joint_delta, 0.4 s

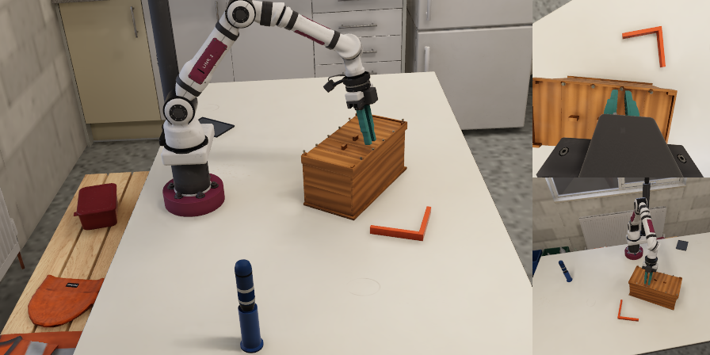R joints -2 32 88 -26 58 24, 488 -19 182, 19 -13 -97, -54 -84 0, 12. Camera 363 -1603 975, -8 87 -49, 100 5 -8

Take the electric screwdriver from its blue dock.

R532459546509478488546
